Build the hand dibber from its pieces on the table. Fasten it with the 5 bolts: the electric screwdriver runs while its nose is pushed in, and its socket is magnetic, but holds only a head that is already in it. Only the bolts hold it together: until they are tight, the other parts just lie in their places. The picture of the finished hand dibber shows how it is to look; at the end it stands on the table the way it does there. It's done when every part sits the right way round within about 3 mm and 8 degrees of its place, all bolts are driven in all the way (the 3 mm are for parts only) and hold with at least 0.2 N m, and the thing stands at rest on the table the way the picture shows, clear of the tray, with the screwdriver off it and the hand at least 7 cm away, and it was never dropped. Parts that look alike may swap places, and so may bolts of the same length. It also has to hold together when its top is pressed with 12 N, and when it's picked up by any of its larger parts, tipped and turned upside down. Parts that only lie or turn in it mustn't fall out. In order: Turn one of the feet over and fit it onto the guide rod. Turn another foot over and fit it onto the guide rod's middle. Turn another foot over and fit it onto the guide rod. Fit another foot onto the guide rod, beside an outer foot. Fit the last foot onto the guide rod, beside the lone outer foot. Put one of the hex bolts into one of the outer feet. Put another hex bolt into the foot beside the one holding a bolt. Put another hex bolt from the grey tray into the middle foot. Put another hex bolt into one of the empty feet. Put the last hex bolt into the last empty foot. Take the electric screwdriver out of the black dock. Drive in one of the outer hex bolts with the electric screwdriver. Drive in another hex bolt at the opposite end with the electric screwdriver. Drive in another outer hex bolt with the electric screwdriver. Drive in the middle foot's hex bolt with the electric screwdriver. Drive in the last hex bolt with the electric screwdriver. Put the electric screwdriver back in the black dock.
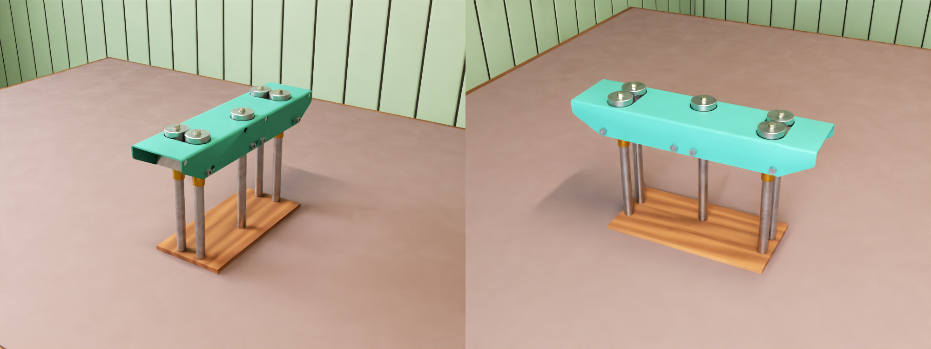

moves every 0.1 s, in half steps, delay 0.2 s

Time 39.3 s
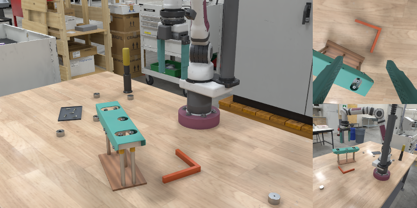C521 R511573493500600501567501426080

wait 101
R496500501500502500464
R484502509501510501500
R467502520501518504500
R445504532504530507500
R426506541505540509500
R416508548505546512500
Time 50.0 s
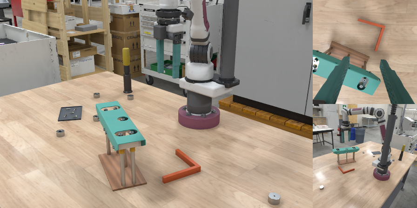C521 R506573496499600502560502420049

R412512552507548513500
R412516552507550513500
R412520552507548513500
R412526552505548514500
R413530548505546514500
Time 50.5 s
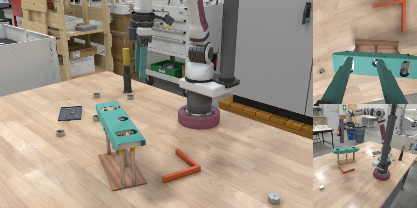C521 R484576508492599508522510403044

R413534548505546514500
R413536548505544514500
R418540547505544514500
R418544547505542514500
R420546547505540514500
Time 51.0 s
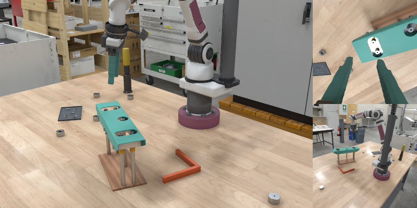C521 R462585520486598517480514403044

R420550547505540514500
R423554544504540516500
R425558540504538516500
R426560538504536513500
R425562540504534513500
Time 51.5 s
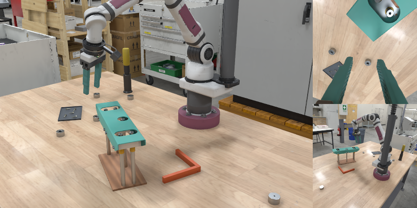C521 R442597532483595527445514417044

R428564540502534514500
R432566539502532514500
R432568539504532516500
R432568539504530513500
R434570537504530513500
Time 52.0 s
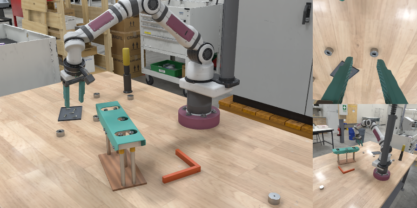C521 R424614542484592535422509438044

R438572533502528514500
R447574528504524513500
R460568521501518510500
R476554512
R487538504500502503500
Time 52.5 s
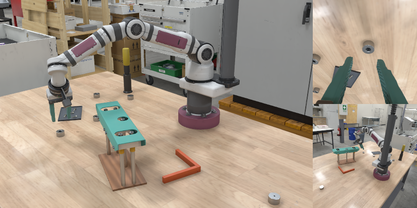C521 R409632551485589542408503460044

hold
R499506499500500503500
hold
hold
hold
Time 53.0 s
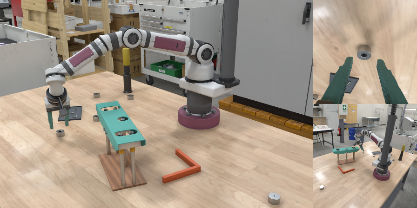C521 R407638552484589542407501463044

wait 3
R500502503504500502500
R498508507513500505500
R497518511525500509500
R497530514535500514500
R497536517536500515500
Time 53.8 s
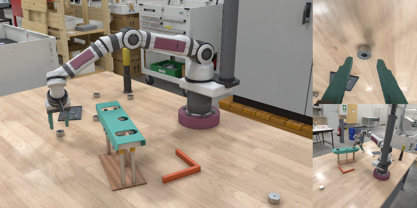C521 R406640553482586547407501463044

R497534511528500512500
R498526504517500506460
R499514501506500503460
R499504501501500501460
R500502500500500500460
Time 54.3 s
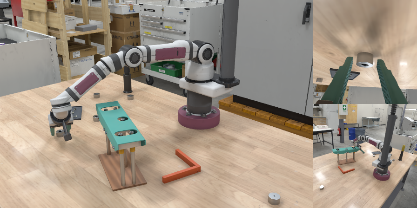C521 R406647555475571566407501463044

hold
hold
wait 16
R501498501499500499500
R504486504495502494500
R511474512491506487500
